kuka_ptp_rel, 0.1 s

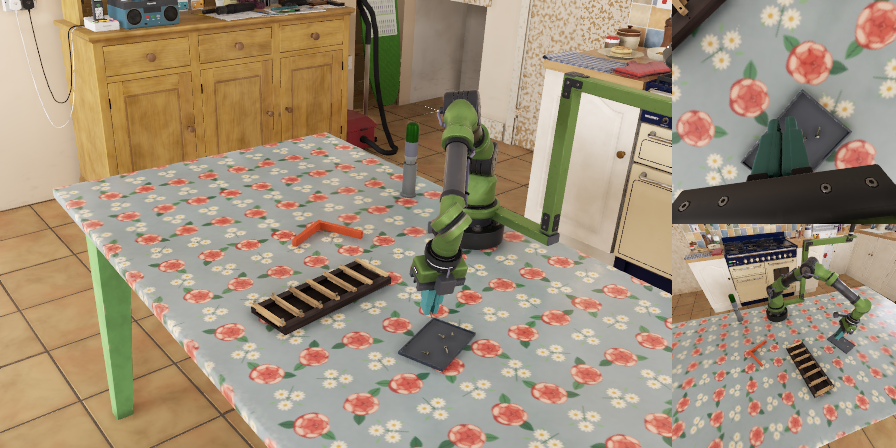R joints -31 48 13 72 -44 89 -49, 395 274 67, -9 -25 -96, -94 34 0, 6. Camera 1245 1129 814, -53 -73 -43, -82 58 2

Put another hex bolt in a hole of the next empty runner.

PTP_REL {A1 -1.59, A2 1.48, A3 -2.78, A4 -1.96, A5 -4.76, A6 6.08, A7 -4.72}
GRIP(0.1)
